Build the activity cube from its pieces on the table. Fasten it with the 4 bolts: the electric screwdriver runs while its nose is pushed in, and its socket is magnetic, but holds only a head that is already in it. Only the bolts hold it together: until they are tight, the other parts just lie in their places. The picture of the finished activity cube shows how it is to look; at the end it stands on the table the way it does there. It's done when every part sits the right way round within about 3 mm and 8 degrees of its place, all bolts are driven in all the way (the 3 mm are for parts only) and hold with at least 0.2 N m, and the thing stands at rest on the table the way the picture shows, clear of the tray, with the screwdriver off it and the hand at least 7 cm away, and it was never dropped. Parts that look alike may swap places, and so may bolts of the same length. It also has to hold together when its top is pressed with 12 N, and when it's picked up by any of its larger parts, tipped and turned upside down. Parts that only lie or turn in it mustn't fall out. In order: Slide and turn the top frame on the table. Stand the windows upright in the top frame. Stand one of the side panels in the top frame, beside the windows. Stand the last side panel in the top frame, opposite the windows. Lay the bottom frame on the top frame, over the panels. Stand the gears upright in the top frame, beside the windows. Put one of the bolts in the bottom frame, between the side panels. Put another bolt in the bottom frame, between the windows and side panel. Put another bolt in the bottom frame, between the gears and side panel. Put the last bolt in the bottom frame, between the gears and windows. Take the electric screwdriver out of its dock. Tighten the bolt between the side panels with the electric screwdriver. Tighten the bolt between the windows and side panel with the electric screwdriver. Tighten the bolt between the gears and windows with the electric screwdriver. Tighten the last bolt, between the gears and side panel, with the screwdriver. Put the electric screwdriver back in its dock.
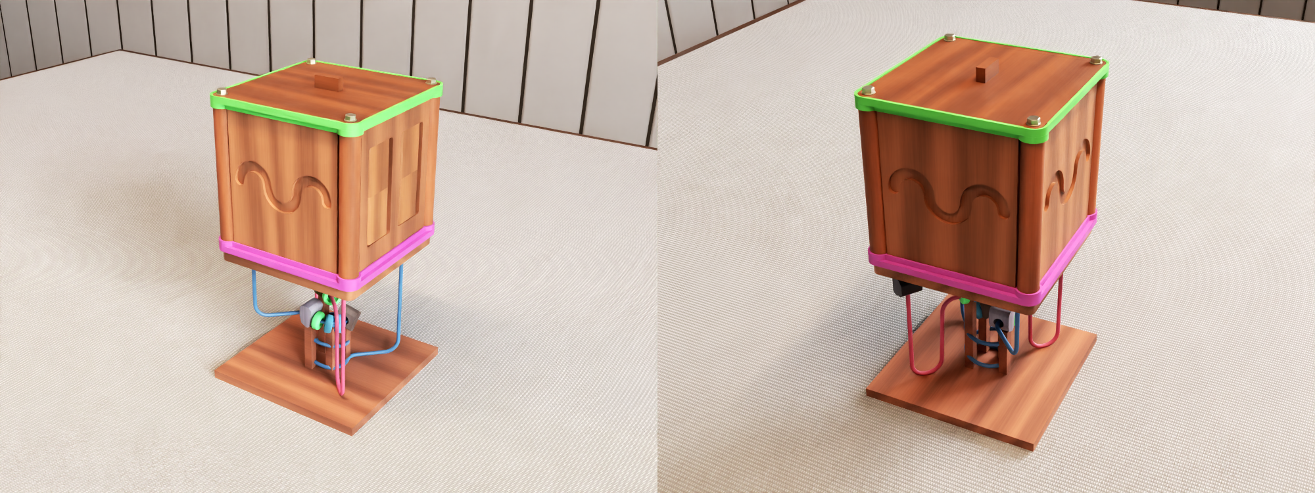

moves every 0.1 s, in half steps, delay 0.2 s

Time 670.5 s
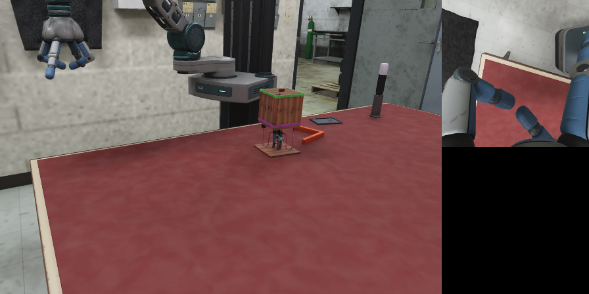C521 R390542510500600499600500501009t500486627i624500638m500515627r376500638e440475563

R526500474500494500500 B514499459
R530498472500492500500 B511499467
R528500471500492500500 B508499475
R530500467500492500500 B505499483
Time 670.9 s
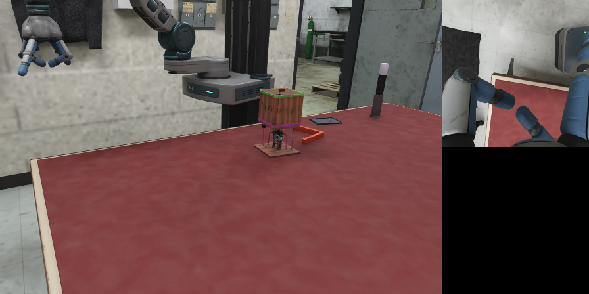C521 R373541518500600499600500491009t500486627i624500638m500515627r376500638e427475567

R531498466500494500500
R530500465500494500500
R528500471502494501500
R517500483
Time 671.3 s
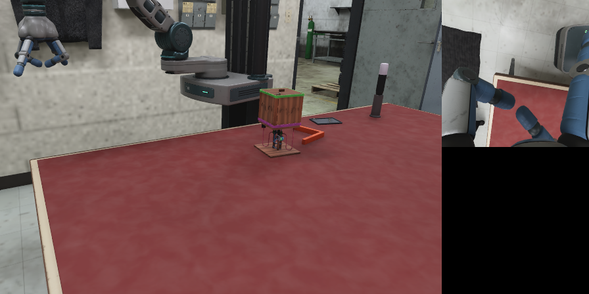C521 R372542516500600499600500492009t500486627i624500638m500515627r376500638e424475566

R507500493500498500500
R501500498
hold
hold
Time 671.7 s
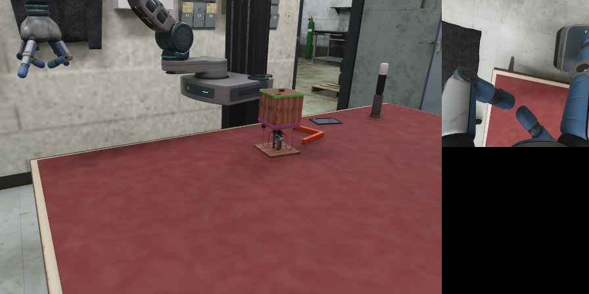C521 R376542511500600500600500495009t500486627i624500638m500515627r376500638e427475563

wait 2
R500500500
B500500500
R504498501500498500500
R516498499500490500500
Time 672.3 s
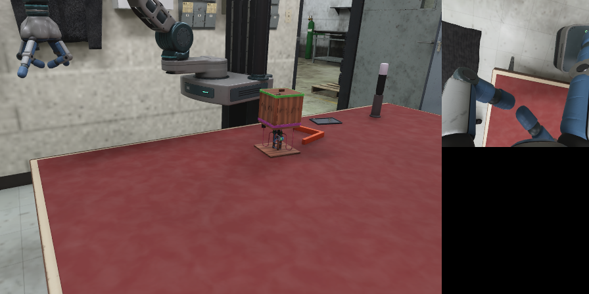C521 R376542511500600500600500495009t500486627i624500638m500515627r376500638e426476563

R534496500500482500500m500499500
R560494498500472500500t500502499i498500501m500497498r501500501
R582492499500464500500t500503498i495500504m500495496r505500504
R594492498500462500500t500504497i493500506m500494495r507500506
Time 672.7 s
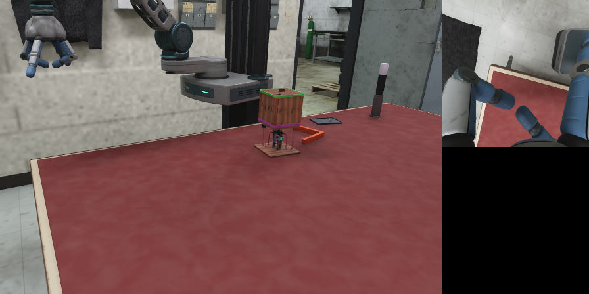C521 R381541511500600500600500504009t500486627i624500638m500514627r376500638e429473564

R599494499500464500500t500499501i502500498m500501502r498500498
R599496499500466500500
R598496496501470498500
R599498494501472498500
